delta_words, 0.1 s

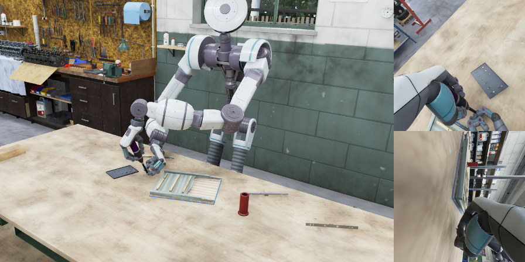R -239 828 1669, -57 55 -61, 68 -10 -73, 0, tips 25 50 133, 28 66 135, 9 55 83. L -282 705 1633, 34 90 28, 74 -44 52, 23, tips 21 -30 152, 34 -73 154, 9 -75 154. Base. Camera 1608, 1 33 94, 100 -3 0

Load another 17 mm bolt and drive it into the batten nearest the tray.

R right 0 open 1t499502499i500498499m500500500 L right 2 up 2 away 2 tipaway 3 cw 8 tipleft 3 close 15t502464487i497515494m498519490 B500500500
